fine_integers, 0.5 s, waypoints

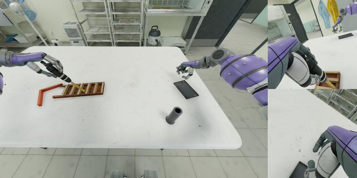R 635 -314 830, -8 19 -98, 91 41 1, 13, tips 17 27 107, 17 66 108, 7 44 74, -10 40 66. L 526 374 953, 3 -49 -87, -58 70 -41, 22, tips 15 -25 124, 23 -63 125, 5 -61 126, -10 -43 56. Base. Head 0 50. Camera 183 0 1236, 64 0 -77, 0 -100 0
63529,-31387,82997,-16091,-24971,-1756,1283,1725,2732,10662,1739,6637,10802,662,4392,7404,-975,4019,6579,52609,37369,95345,9003,-27820,7344,2190,1467,-2500,12443,2345,-6258,12507,526,-6121,12581,-976,-4307,5564,0,0,0,0,8732

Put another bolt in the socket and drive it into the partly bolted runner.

64021,-37364,78644,-17704,-26150,-518,1244,1722,2715,10663,1738,6642,10797,660,4393,7415,-976,4071,6587,52578,37375,95406,9000,-27817,7349,679,1592,-4709,11780,2177,-5340,12207,578,-5012,12053,-975,-4313,5566,3,20,0,0,8724
